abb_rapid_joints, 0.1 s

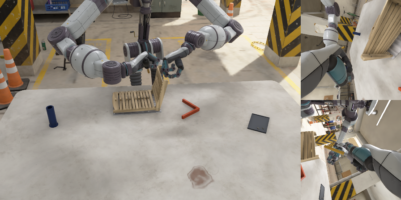R joints 46 56 -41 88 -27 76 50, 616 -227 334, 30 83 -47, -57 55 60, 0, tips 86 117 98, 31 58 100, 7 49 87. L joints 53 34 -65 117 56 -41 -54, 565 -133 241, 62 -35 -70, 35 92 -14, 0, tips 24 -51 133, 28 -65 134, 9 -55 79. Torso joints 560. Base. Camera 1711 -815 966, -75 37 -54, 44 90 0
T_ROB_R: MoveAbsJ [45.7,55.8,-41.0,88.2,-27.3,76.0,50.4], vmax, fine, tool0;
T_ROB_R: g_MoveTo 0.0;
T_ROB_R: Set_thumb [86.0,116.6,97.5];
T_ROB_R: Set_index [31.1,58.2,100.3];
T_ROB_R: Set_middle [6.5,48.8,86.6];
T_ROB_L: MoveAbsJ [52.5,33.5,-64.6,116.7,55.6,-40.8,-53.6], vmax, fine, tool0;
T_ROB_L: g_MoveTo 0.0;
T_ROB_L: Set_thumb [24.3,-50.6,132.8];
T_ROB_L: Set_index [27.9,-65.4,134.3];
T_ROB_L: Set_middle [8.8,-55.3,78.8];
Set_torso [560.3];
Set_base [0.0,0.0,0.0];

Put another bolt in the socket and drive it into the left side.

T_ROB_R: MoveAbsJ [50.6,52.4,-42.7,83.0,-29.1,74.9,55.5], vmax, fine, tool0;
T_ROB_R: Set_thumb [83.3,117.6,98.3];
T_ROB_R: Set_index [31.3,57.6,95.8];
T_ROB_R: Set_middle [7.4,51.1,80.9];
T_ROB_L: MoveAbsJ [52.9,30.6,-66.1,116.8,53.6,-41.2,-54.5], vmax, fine, tool0;
T_ROB_L: Set_thumb [25.3,-55.7,129.2];
T_ROB_L: Set_index [27.8,-63.5,133.7];
T_ROB_L: Set_middle [8.8,-55.0,78.7];
Set_base [0.1,0.0,0.0];
